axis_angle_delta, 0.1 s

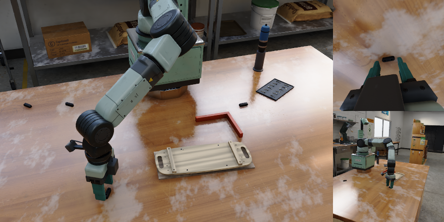R 500 -335 784, -1 0 -100, 87 -49 -1, 50. Camera 1178 -361 1541, -77 24 -59, 30 95 0

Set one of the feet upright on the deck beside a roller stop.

position: 0.0 0.0 -0.6; rotation: -0.77 -0.35 0.54 0.1
